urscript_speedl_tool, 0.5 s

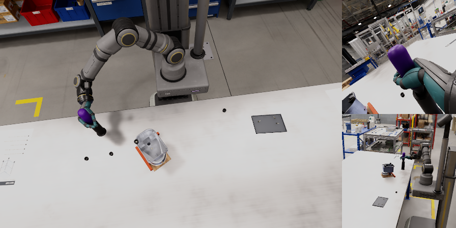R -353 721 329, 77 24 -59, -62 2 -79, 0, tips 15 42 101, 18 51 104, 4 40 103. Base. Camera 870, -4 89 46, 100 4 0

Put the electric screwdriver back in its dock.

speedl(in_tool([0.012, -0.004, 0.005, 0.00, 0.00, 0.00]), a=5)
rq_move(255)
set_thumb([0.000, 0.000, 0.000])
set_index([0.000, 0.000, 0.000])
set_middle([0.000, 0.000, 0.000])
set_base([0.000, 0.000, 0.000])
